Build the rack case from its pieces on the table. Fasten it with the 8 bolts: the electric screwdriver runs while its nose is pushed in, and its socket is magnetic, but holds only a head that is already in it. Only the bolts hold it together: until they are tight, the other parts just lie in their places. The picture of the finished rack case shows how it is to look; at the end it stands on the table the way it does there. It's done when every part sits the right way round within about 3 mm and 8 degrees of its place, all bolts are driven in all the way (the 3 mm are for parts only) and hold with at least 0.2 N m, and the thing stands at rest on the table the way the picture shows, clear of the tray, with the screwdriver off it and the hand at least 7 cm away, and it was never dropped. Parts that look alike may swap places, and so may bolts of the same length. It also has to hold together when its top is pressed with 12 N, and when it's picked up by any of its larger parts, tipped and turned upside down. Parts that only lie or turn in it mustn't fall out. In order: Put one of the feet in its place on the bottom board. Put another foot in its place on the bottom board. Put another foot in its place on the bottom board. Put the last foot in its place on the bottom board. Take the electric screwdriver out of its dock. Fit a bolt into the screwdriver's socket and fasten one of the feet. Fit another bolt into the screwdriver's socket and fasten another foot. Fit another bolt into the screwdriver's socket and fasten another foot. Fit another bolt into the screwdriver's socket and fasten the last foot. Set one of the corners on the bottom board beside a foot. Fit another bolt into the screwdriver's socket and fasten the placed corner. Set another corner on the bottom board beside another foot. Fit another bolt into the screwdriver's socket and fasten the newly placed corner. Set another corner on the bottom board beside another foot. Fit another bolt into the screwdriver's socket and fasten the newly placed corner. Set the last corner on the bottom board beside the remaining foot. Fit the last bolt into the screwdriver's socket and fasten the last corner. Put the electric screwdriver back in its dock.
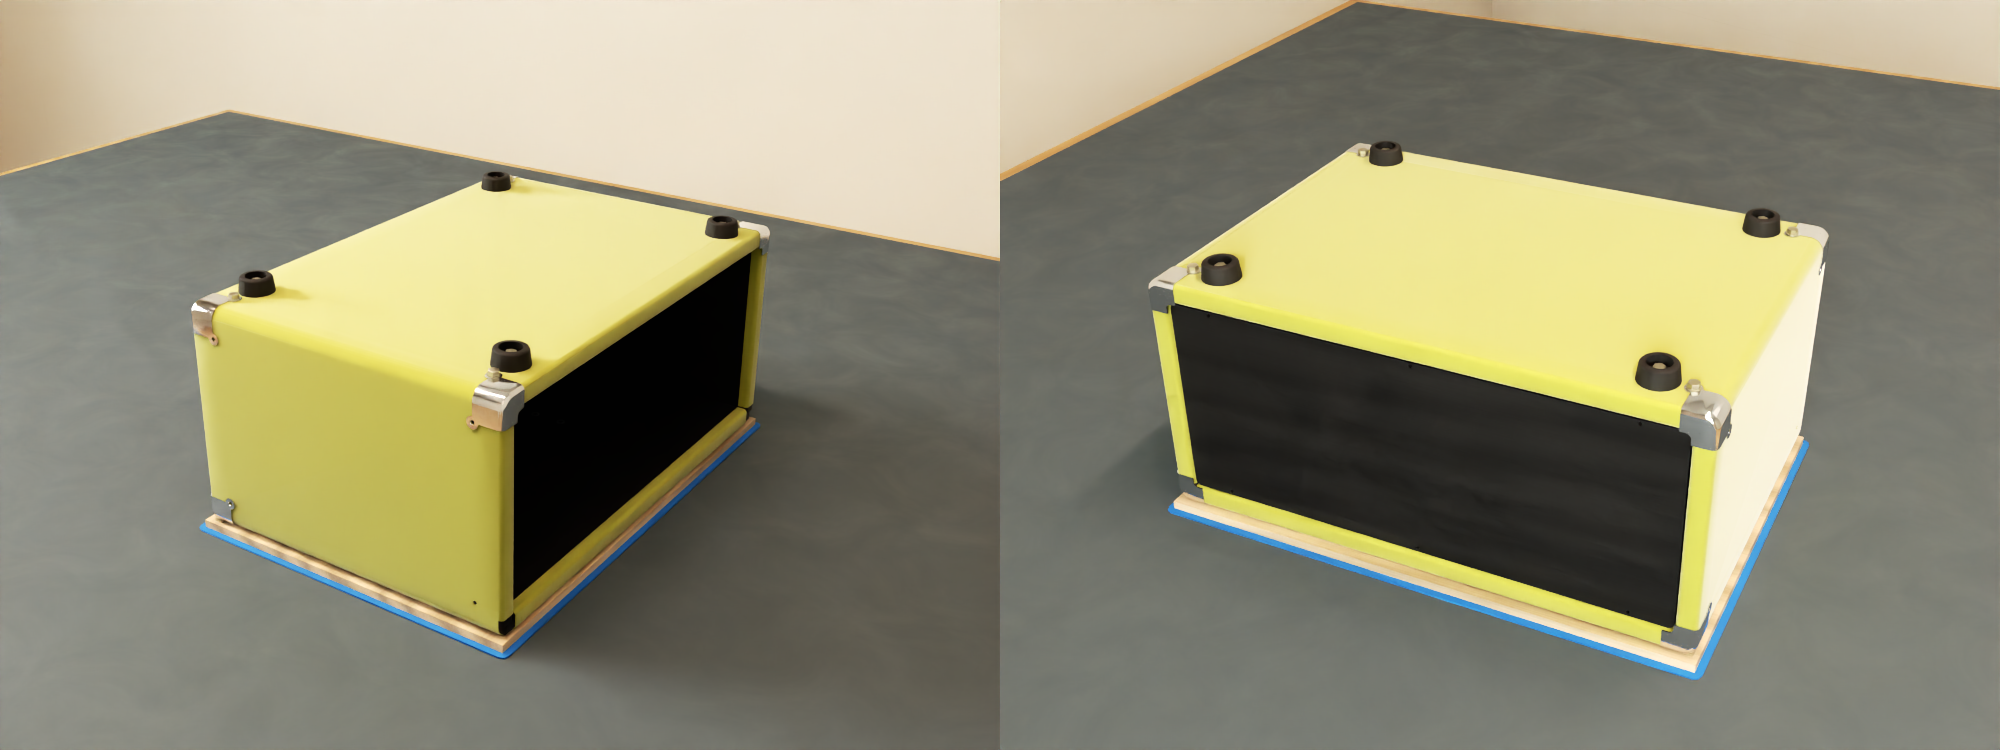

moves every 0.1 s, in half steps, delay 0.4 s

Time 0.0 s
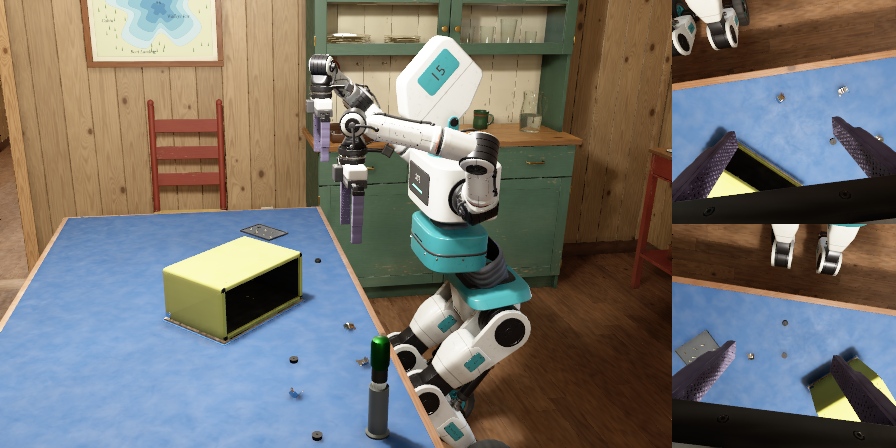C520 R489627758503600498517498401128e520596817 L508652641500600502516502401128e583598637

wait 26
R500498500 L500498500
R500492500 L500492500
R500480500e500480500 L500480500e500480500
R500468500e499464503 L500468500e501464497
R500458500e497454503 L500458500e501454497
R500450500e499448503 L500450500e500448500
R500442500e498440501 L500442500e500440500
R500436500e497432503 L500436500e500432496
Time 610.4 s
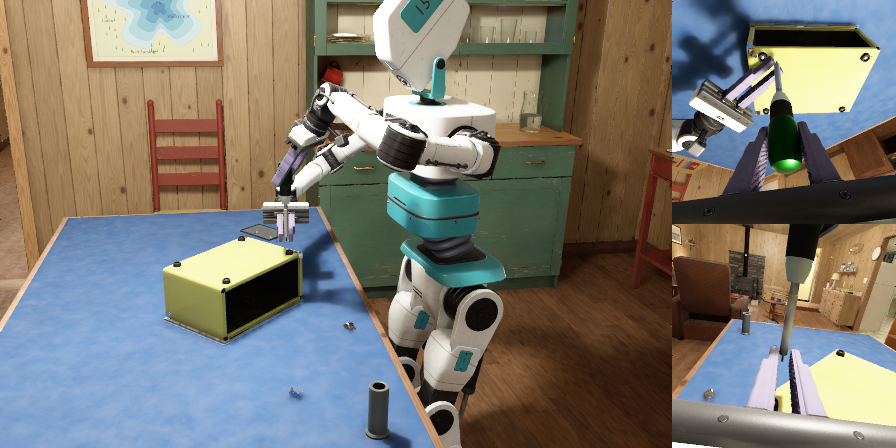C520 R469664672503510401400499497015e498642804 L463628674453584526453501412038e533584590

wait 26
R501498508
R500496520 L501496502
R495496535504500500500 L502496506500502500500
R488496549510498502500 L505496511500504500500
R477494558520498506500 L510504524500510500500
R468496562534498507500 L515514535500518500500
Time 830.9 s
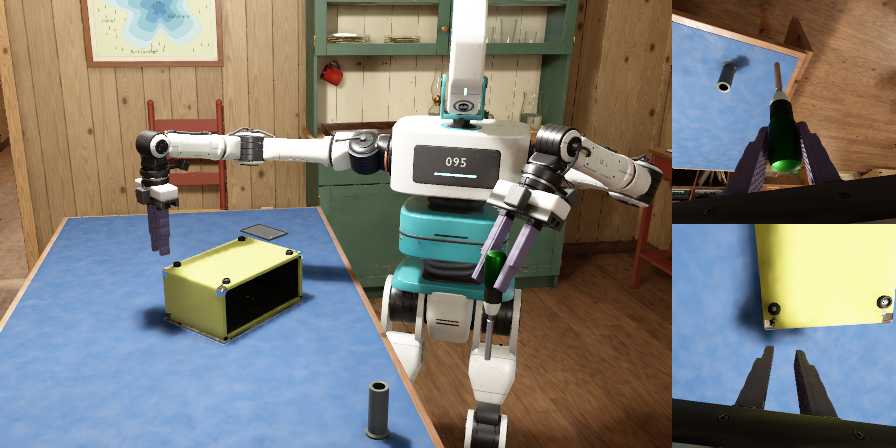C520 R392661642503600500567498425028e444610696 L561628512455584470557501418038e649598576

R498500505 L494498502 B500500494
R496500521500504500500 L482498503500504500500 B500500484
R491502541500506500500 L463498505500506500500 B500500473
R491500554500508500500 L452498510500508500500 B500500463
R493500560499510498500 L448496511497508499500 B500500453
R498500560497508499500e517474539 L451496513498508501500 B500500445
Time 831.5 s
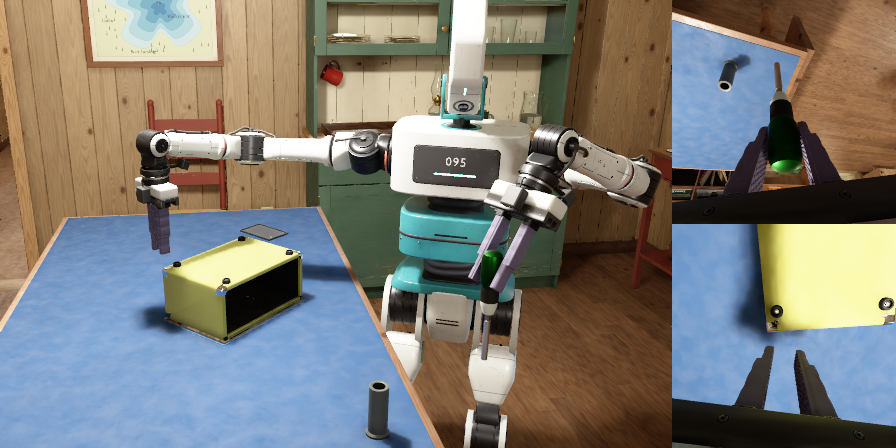C520 R391661648503600501564498423028e444609701 L556628512454584472554501416038e645598574

R500500555498508501500 L454496515500508500500e465494504 B500500438
R503498547500508500500e516484528 L461496517500506500500 B500500432
R505498541500506500500 L470496515498506501500 B500500427
R505502533500504500500 L476502515 B500500424
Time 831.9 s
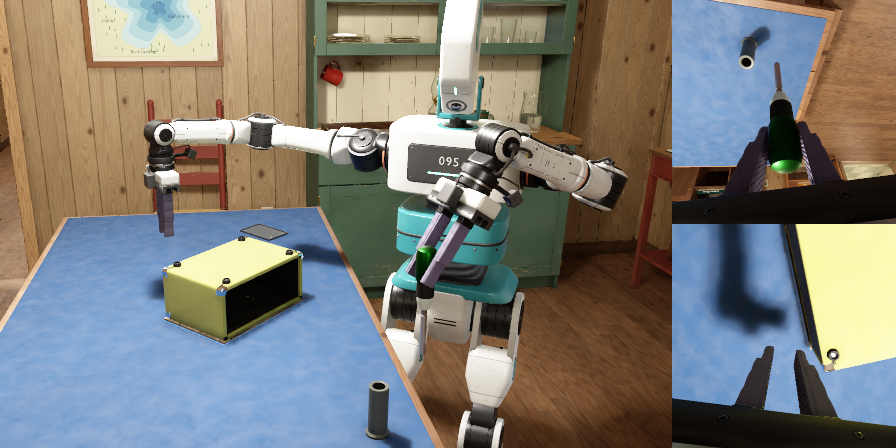C520 R388662687503600499547498412028e452602728 L522628521450584481536501407038e621598567

R507498525502504499500 L481496512500504500500 B500500423
R507500517 L491496508 B500500422
R504500509500502500500 L495496504 B500500423
R500500500e501508502 L500496500 B500500426
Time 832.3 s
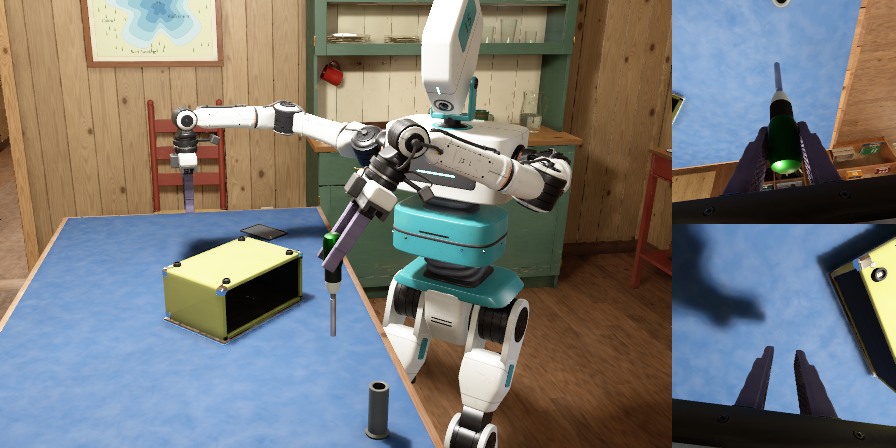C520 R397661739503600498522498403028e471599760 L482628543447584495510501400038e589597564

R496498491500498500500 L508498492499498503500 B500500431
R490498482500496500500 L513498486 B500500437
R485500476500496500500 L516498478500496500500 B500500444
R478500470502494499500 L519498474502494499500 B500500451
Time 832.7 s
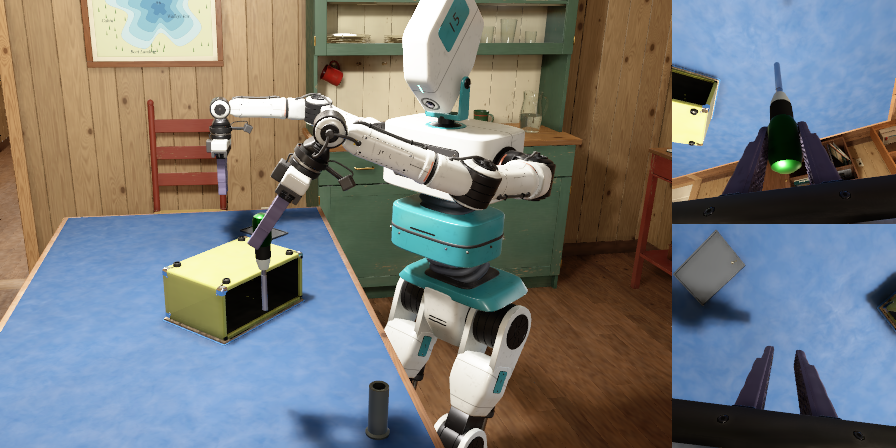C520 R417662782502600498497498400028e494599784 L451628572447585509485501401038e560596567

R475500467502494499500 L522498471500494500500 B500500460
R470500461500494500500 L524500466500494500500e527500471 B500500470
R466498456500492500500e462522484 L527500458502492499500 B500500481
R460500454500490500500 L530500452502490499500e532502469 B500500491
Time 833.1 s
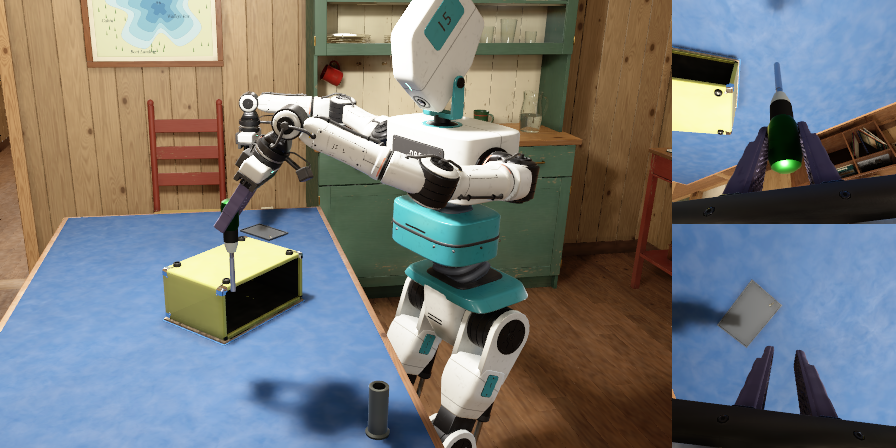C520 R434661805502600497483498401028e510601797 L437628592449584516471500404038e544597569

R461502456500490500500 L528498455500492500500
R469498463500492500500 L524494464500494500500
R481500476 L516498478500496500500
R490500487 L509498490500498500500
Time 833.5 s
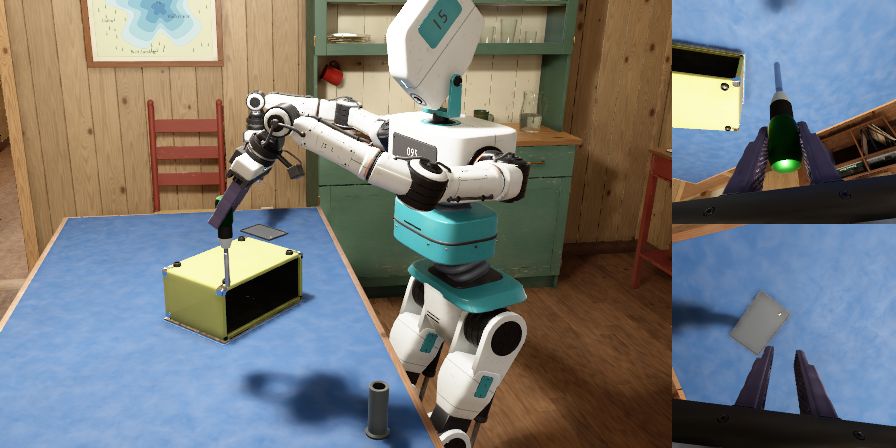C520 R435662805502600497483498402028e510606798 L437628592449584516471501404038e542598565

L504498498500498500500
hold
hold
hold
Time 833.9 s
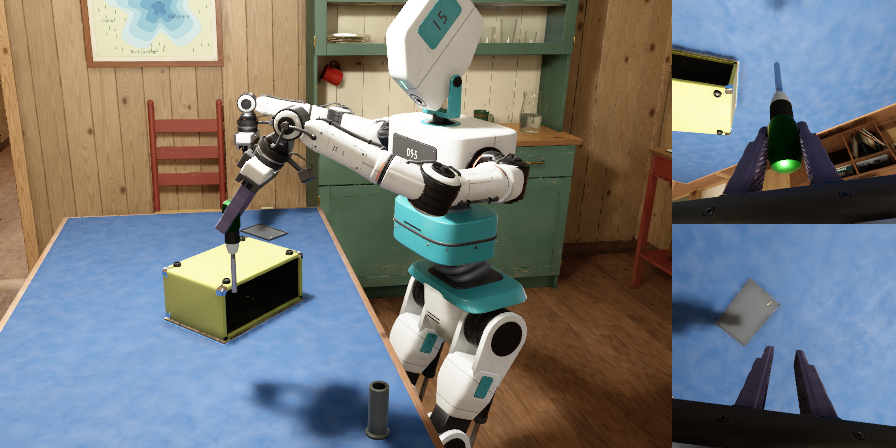C520 R429661799503600497486498401028e504609795 L440628586448584515474501403038e546598561

hold
hold
hold
hold
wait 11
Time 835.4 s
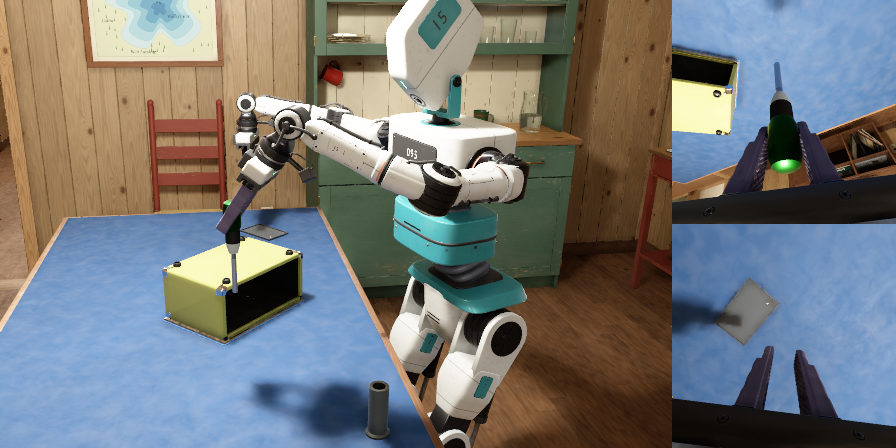C520 R430661799503600497486498401028e504609795 L440628586448584514474501403038e546598561

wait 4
R499500498500500500493
R497500488500494500500
R492500475498488501500
R485500454496478502493
R480500434494468501493
R478498418494460501493
R477496406494454502495
R480494399494450502500
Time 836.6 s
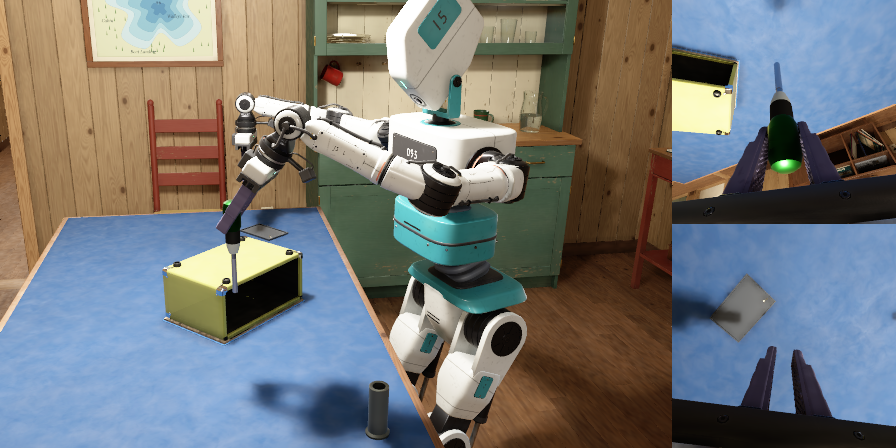C520 R427661793502600496496496400018e503610794 L440628586448584514475501403038e546598561

R484492398494450502500
R487490399493448503500
R492486401493446503500
R498484400493446503500
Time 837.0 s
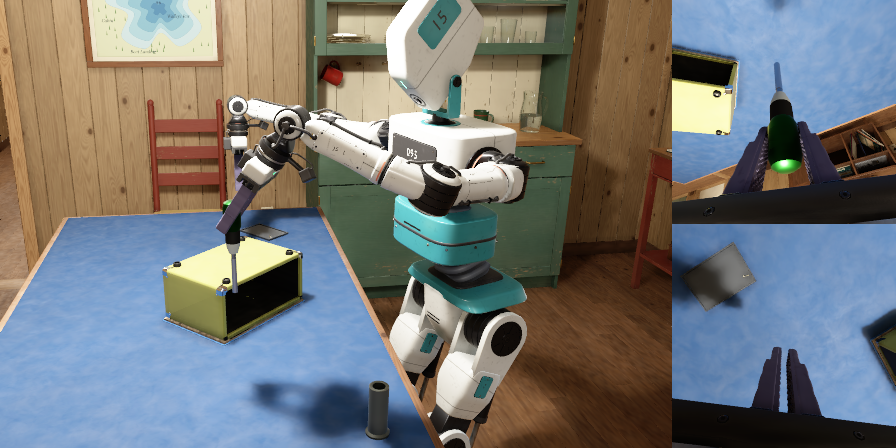C520 R423661773503600493530492405008e496614789 L440628586448584514475501403038e546598561

R502482399493444503500
R506482399493442505500
R514482400493440505500e475494472
R520482404491438504500
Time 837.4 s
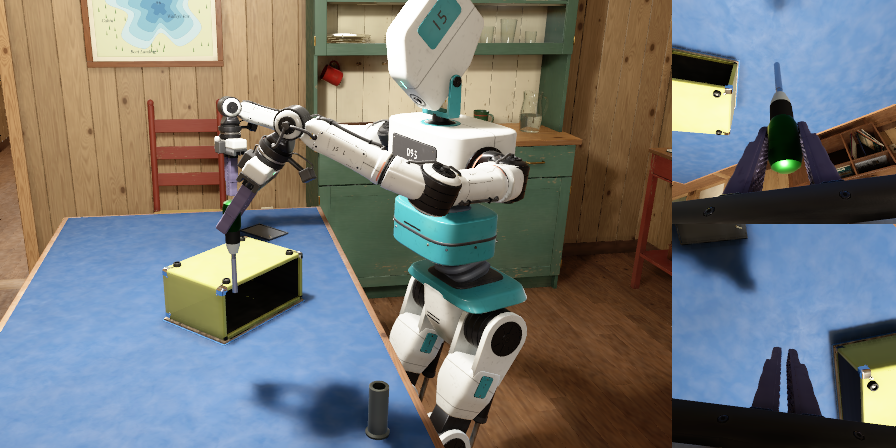C520 R421658750504599490565489425008e488617781 L440628586448584514475501403038e546598561

R522482410490436502500e479486472
R525486417490436502500
R531492426488436503500e487492480
R537502438487436501500e493492490
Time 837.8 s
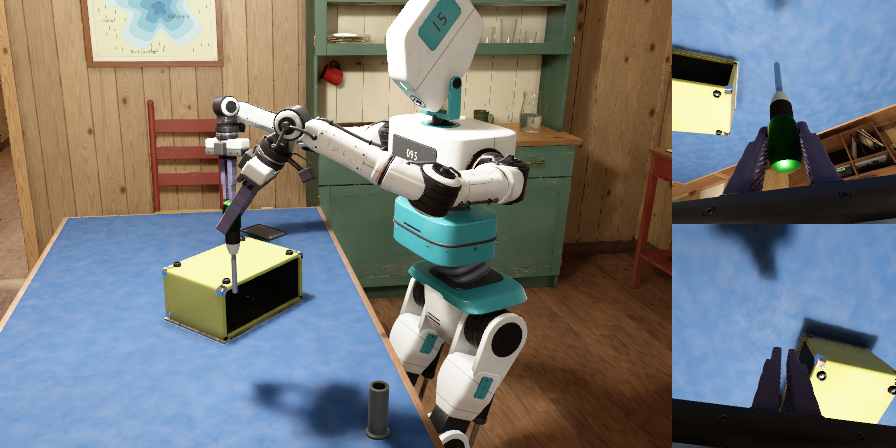C520 R423654728506599487592489463008e482617774 L441628586448584514474501403038e546599561

R536508452485436500500
R536520472482438499500
R536534493480442498500
R532546519479452496500
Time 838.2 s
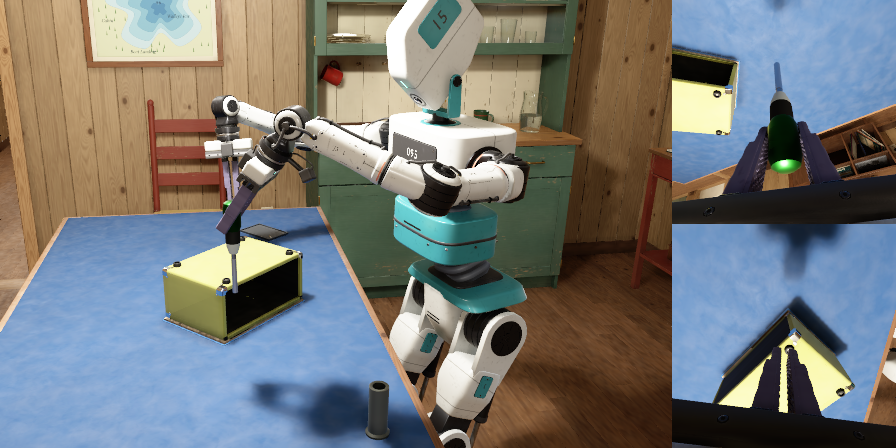C520 R430652711512598484599490512008e479615769 L440628586448584514475501403038e547598561

R526554539479460496500
R520558557481470497500
R515560570486480497500
R510558578490490498500
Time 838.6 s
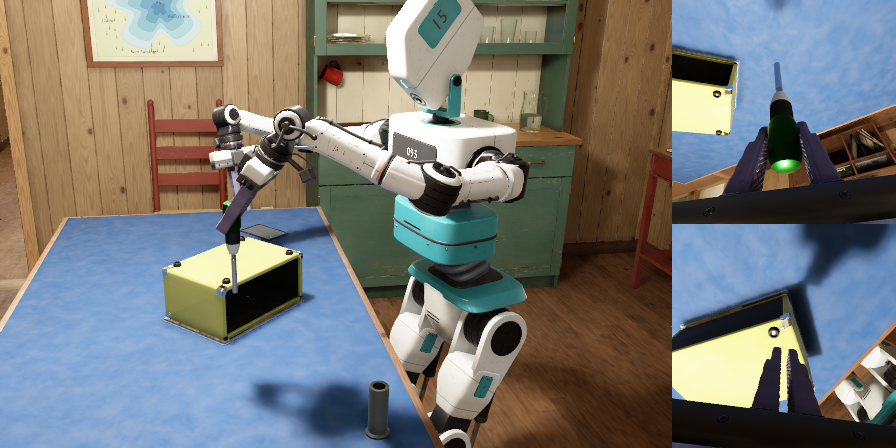C520 R438659709522595477584493554008e481618772 L440628586448584514474501403038e547598561

R507556582494496501500
R507552586496498502500
R508550590
R508546590499500503500
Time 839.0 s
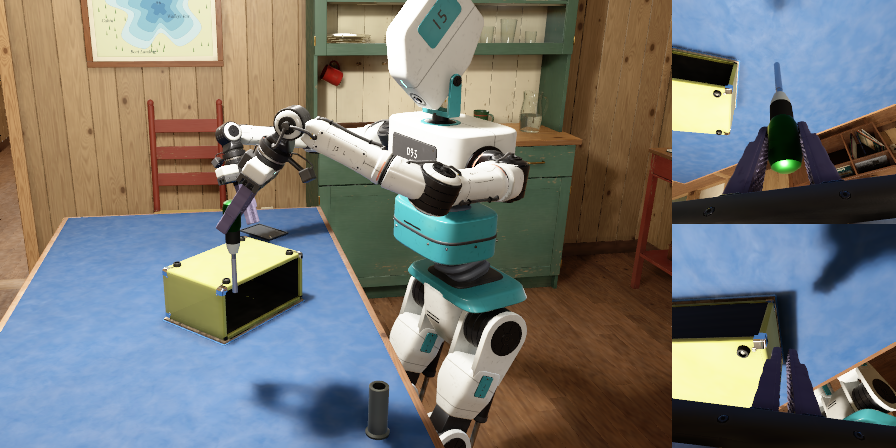C520 R442672723528591471574499568008e489621782 L440628586448584514474501403038e547598561

R508544590502502504500
R509542592503504503500
R509540592504504505500
R510538594506502504500
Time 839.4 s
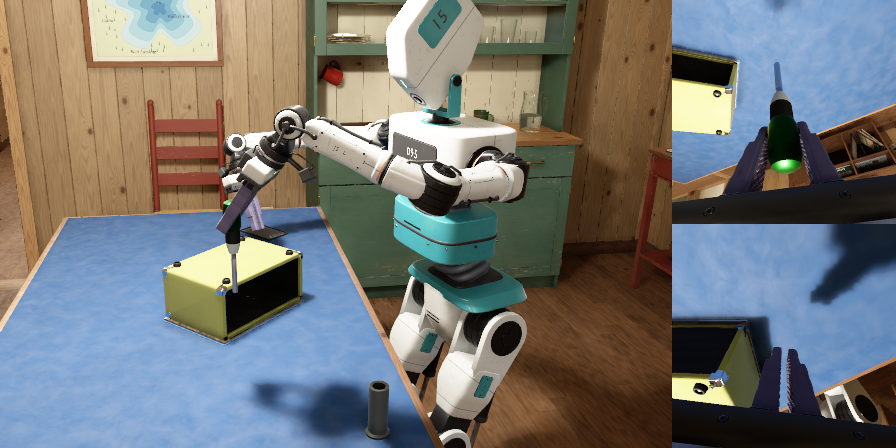C520 R444683743528591469573501568008e497618789 L440628586448584514474501403038e547598561

R509534596508502503500
R509532596509504505500
R512532597509504507500
R511532600511502506500
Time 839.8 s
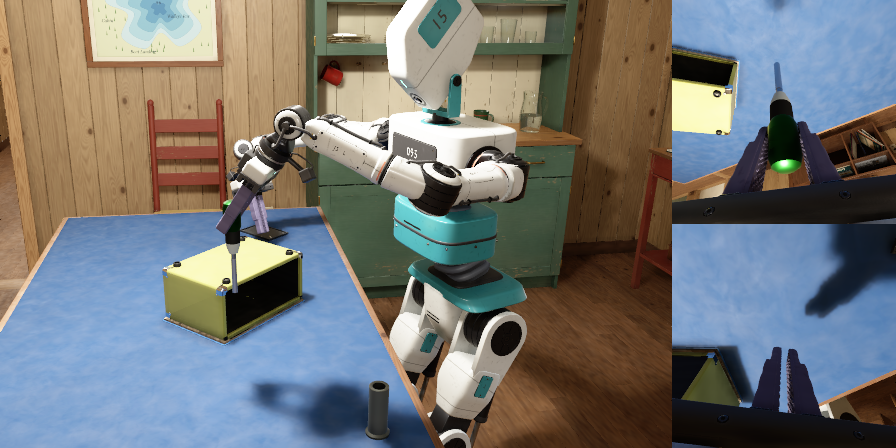C520 R446692763524592471575501567008e502615794 L440628586448584514474501403038e547598561

R510530598511502506500
R509526586511502504500
R506522574511500504500
R506516554508500503500
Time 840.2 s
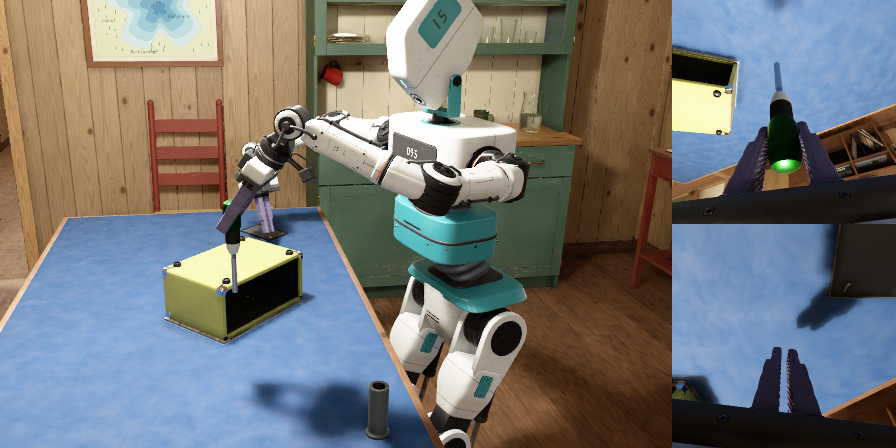C520 R448699785520595476576500565008e505613796 L441628586448584514474501403038e547598561

R504510533505500502500
R501504517
R500502504
hold
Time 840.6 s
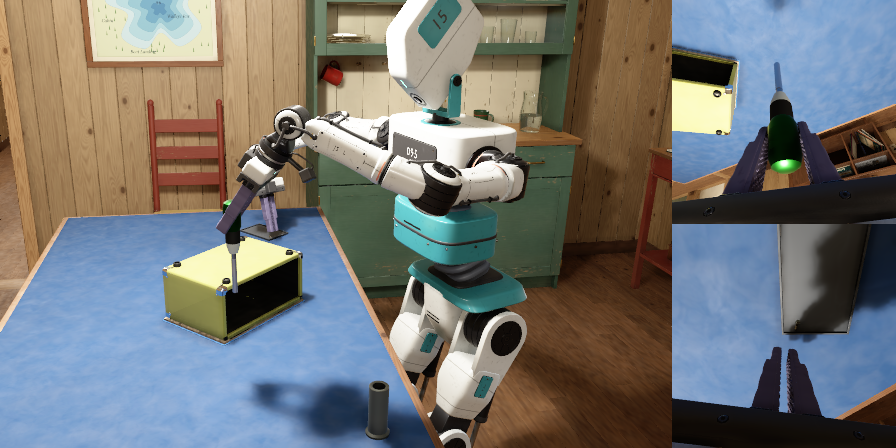C520 R449704801517597482577498564008e505614796 L440628586448584514474501403038e547598561

hold
hold
hold
hold
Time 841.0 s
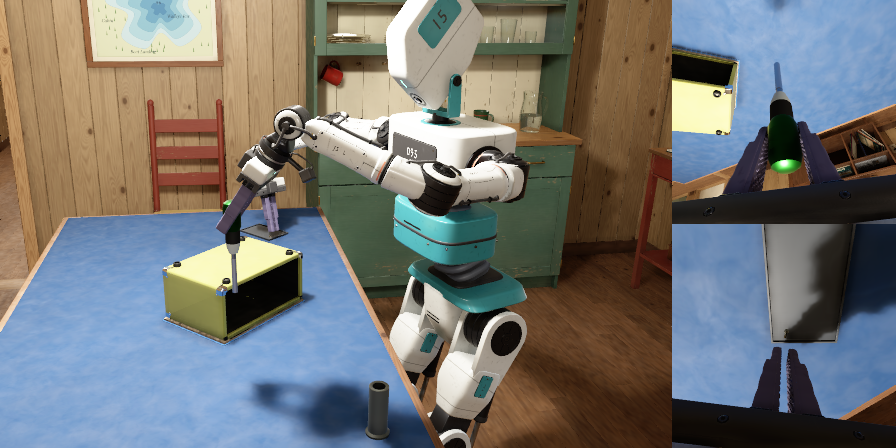C520 R449705803517597483577498564008e505614796 L440628586448584514475501403038e547598561

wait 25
R499504503
R498510505
R494514507
R494518507
R493522505
R496520506
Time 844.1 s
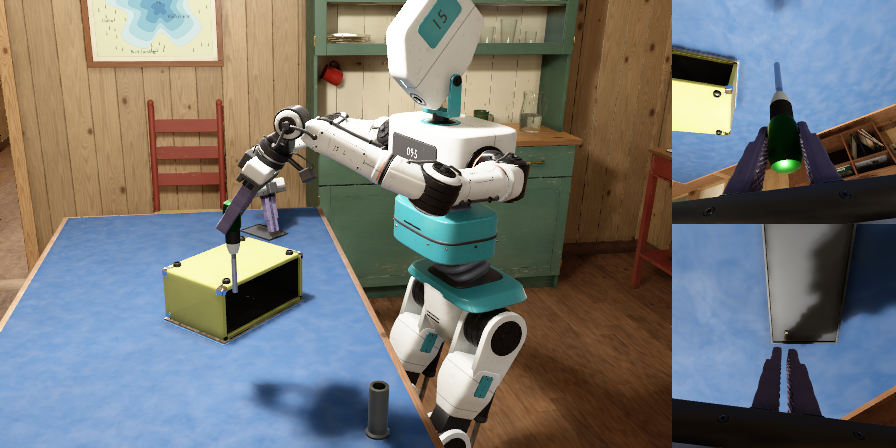C520 R449706803517597483577498564008e505616795 L440628586448584514475501403038e547598561

R497514503
R499510503
hold
R500502500
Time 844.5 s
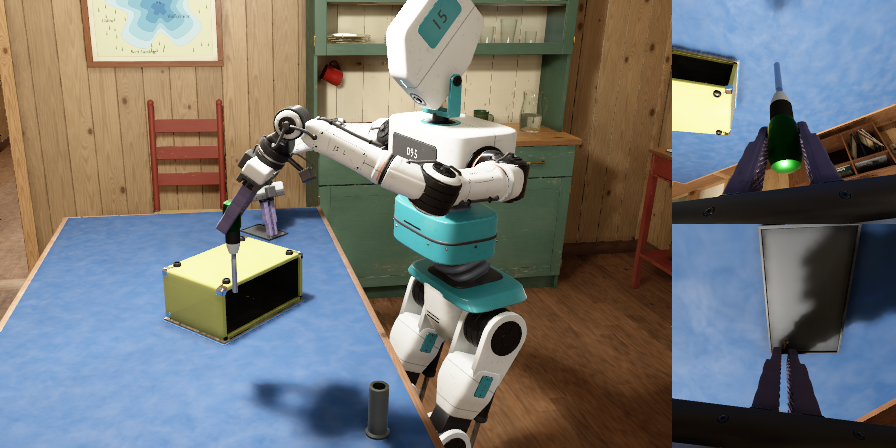C520 R448710804517597483577498564008e502620793 L440628586448584514475501403038e547598561

R500502500503500501497
hold
hold
hold
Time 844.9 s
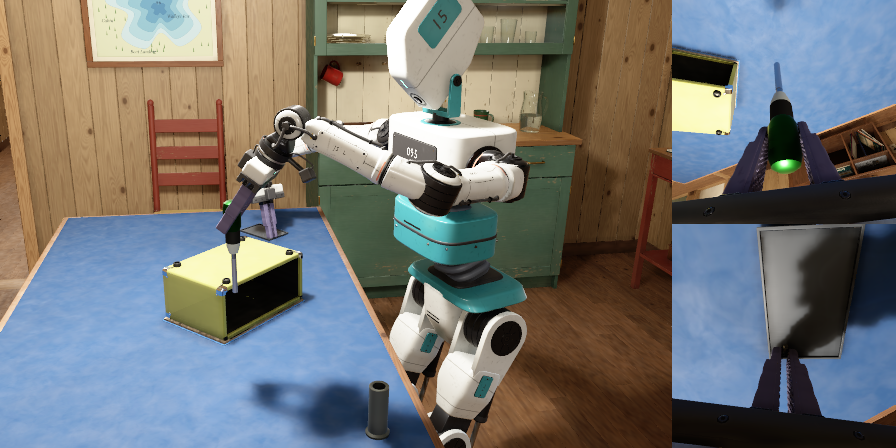C520 R448711804517597483577498564009e502621792 L440628586448584514474501403038e547598561

R500502500498500501497
hold
hold
R499502498500500500505
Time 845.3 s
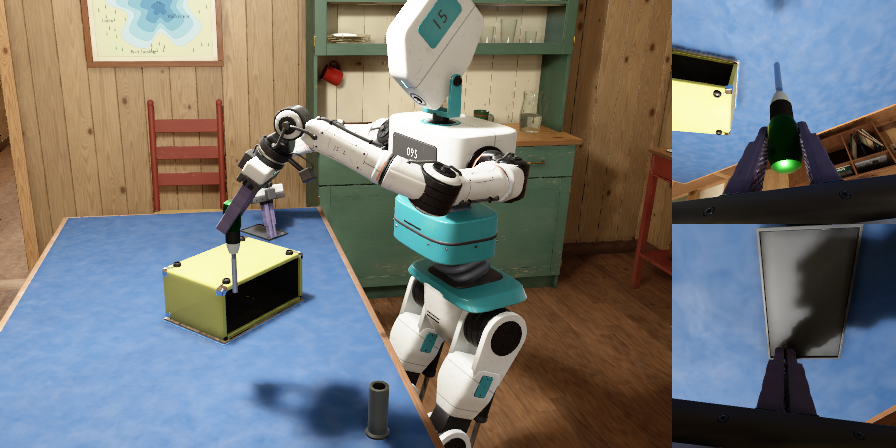C520 R448711805516597484577497564003e502620793 L440628586448584514474501403038e547598561

hold
hold
hold
hold
hold
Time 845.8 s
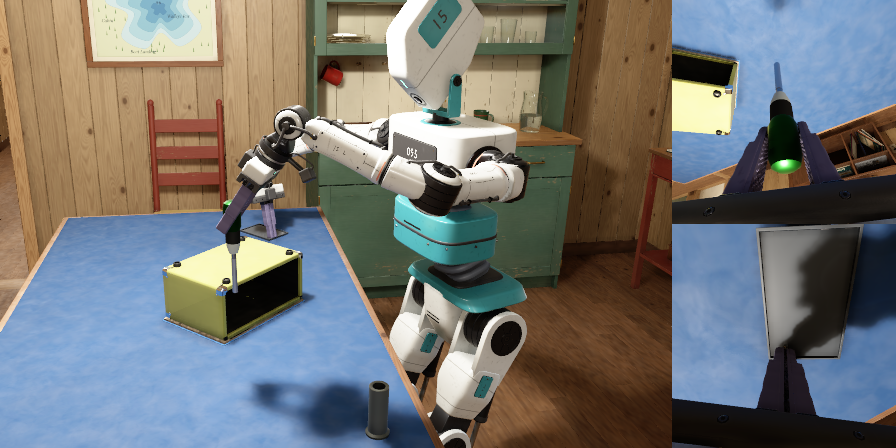C520 R448711805516597484577498564002e502620793 L440628586448584514475501403038e547598561

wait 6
R500498500
R500494500
R500484500
R502472499
R500464500
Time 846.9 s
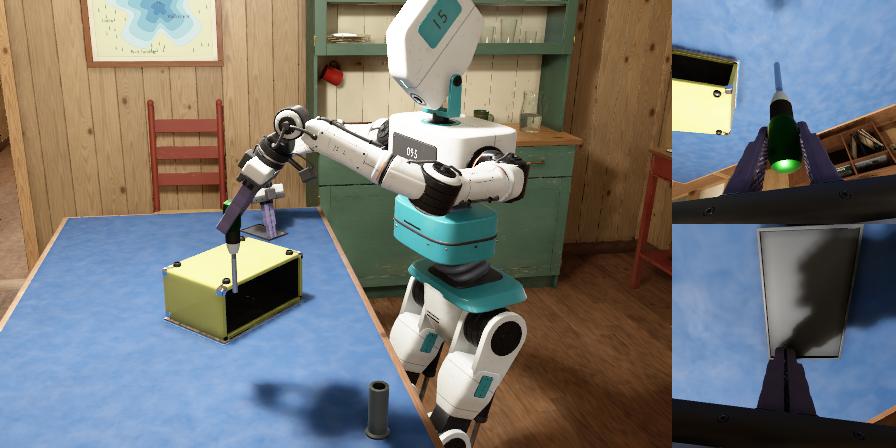C520 R448711805516597484577498564002e502620793 L440628586448584514475501403038e547598561

R500460500
R501462502
R500470500499500498500
R500480500
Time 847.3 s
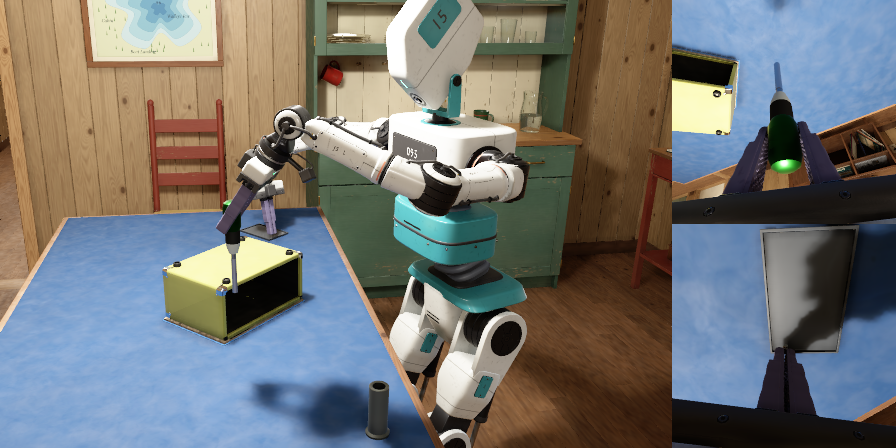C520 R448706804516597484577498564002e504617794 L440628586448584514475501403038e547598561

hold
hold
hold
hold
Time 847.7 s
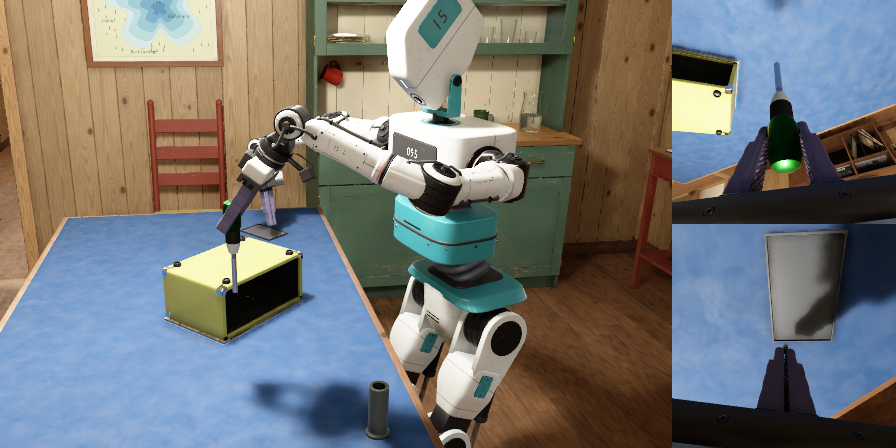C520 R448699804517597484577498564002e505614795 L440628586448584514475501403038e547598561

hold
R501500502 B500500497
R508500509500502500500 L495498509500502500500 B500500488
R524500525500506500500 L483498527500506500500 B500500474
R542500543500510500500 L471498549500508500500 B500500460
R552500549498512501500 L468498562498510501500 B500500448
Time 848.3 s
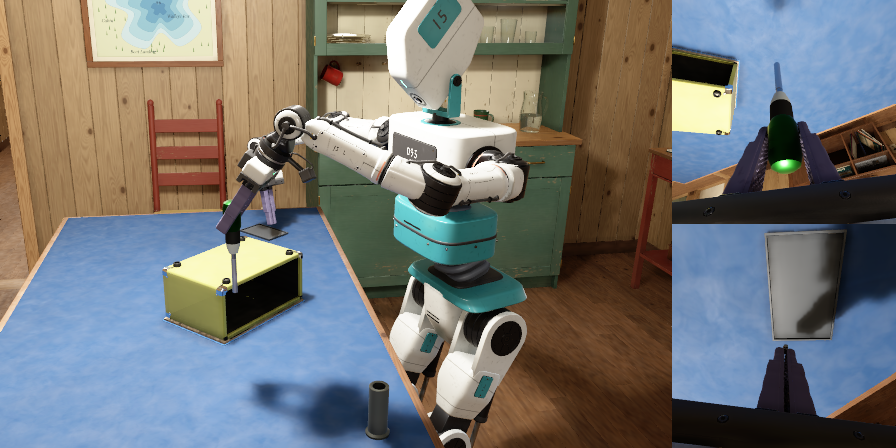C520 R448699805517597484577497564002e505614796 L440628587448584515474501403038e546598561

R555500546498510501500e527470512 L473496559498510501500 B500500438
R551500537500508500500 L480496550500510500500 B500500432
R541498524500508500500 L487496540501508502500 B500500429
R530498513 L492498527501504502500 B500500429
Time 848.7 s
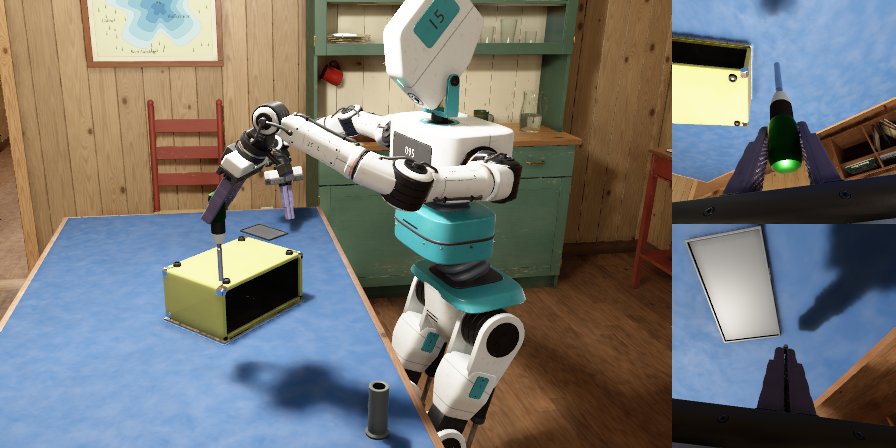C520 R472699826514597481587497549002e523608806 L426628613452584523458501409038e527597573

R515500504 L498500512 B500500431
R497500499 L500498496 B500500437
R480500494500498500500 L502498480500496500500 B500500447
R462500488502494499500 L503498462500494500500 B500500458
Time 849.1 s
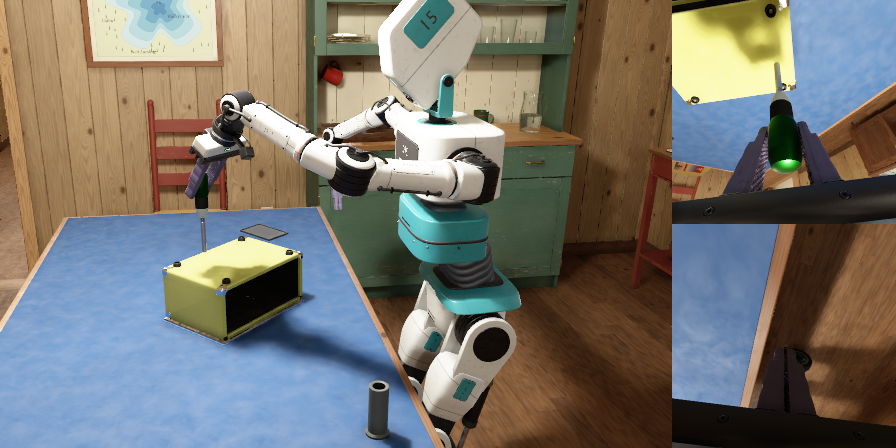C520 R516699850507597478597498524002e555604816 L414628657460584536435501424038e503597595

R448500485501490497500 L503498446500492500500e511500454 B500500471
R436498484499490498500 L502498438500490500500 B500500485
R429500483500490500500 L501500432500490500500
R436500484502490499500 L502500438502490499500
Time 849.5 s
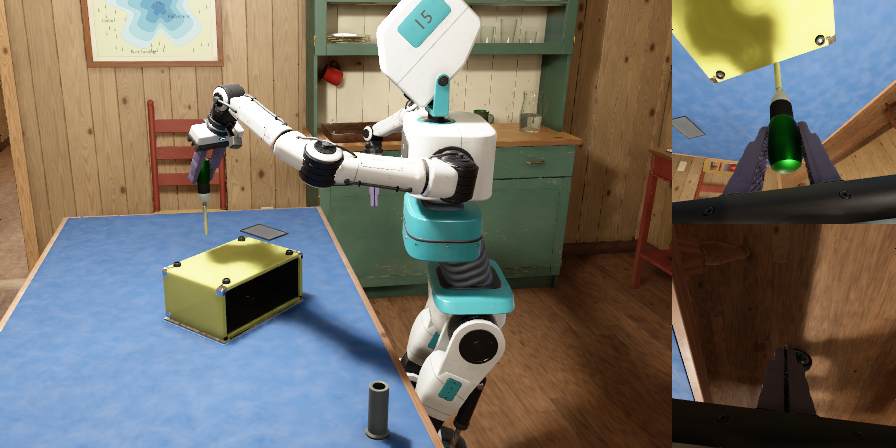C520 R541699858504597477600498510002e577605818 L412628682465584541425501434038e490597606

R456500489500492500500 L503498457502492499500
R478500494 L503498481
L502498495
R498500501501500502500
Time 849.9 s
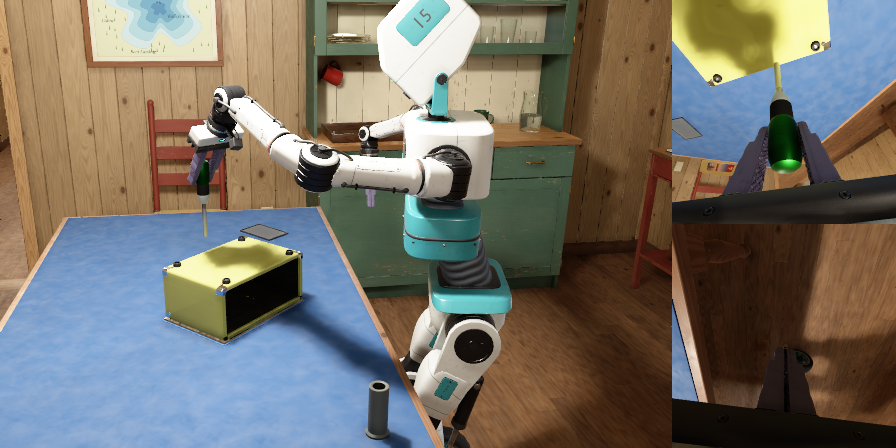C520 R532699856506597478599497515002e575612818 L412628673463584539428501430038e491598597

R500500500
hold
hold
hold
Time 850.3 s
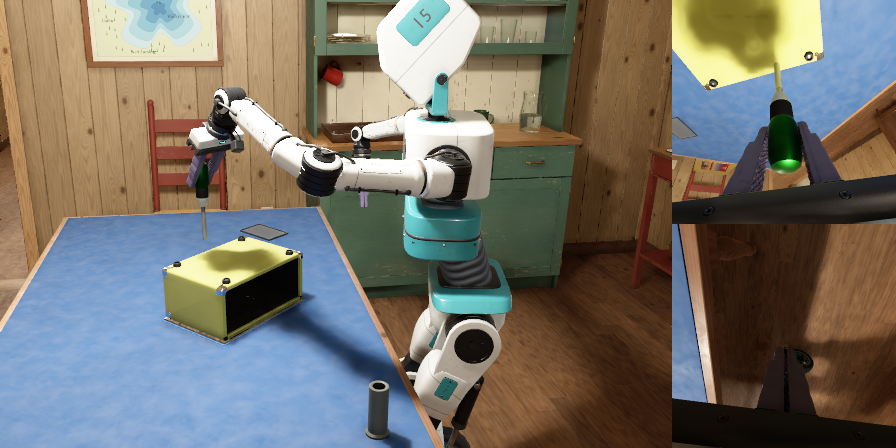C520 R529699855506597478599498517002e573613818 L413628670463584539429501429038e491599595

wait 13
R494502496500498500500 L506494504
R484502489501496502500 L515488509500502500500
R469504479502492504500 L526476519500504500500
R453504468502488506500 L537466530500506500500
R436506458501484508500 L546464537500510500500
